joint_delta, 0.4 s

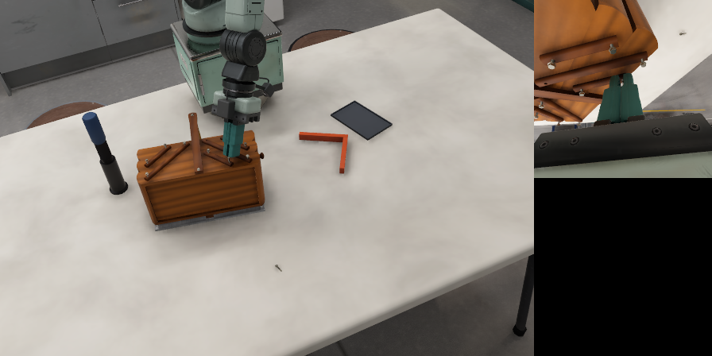R joints -19 33 -28 132 63 -5 -7, 421 -140 185, 32 -34 -88, 84 53 9, 5. Camera 1240 -337 920, -67 22 -70, 39 92 -8

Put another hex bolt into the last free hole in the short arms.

R508505509499497495504496
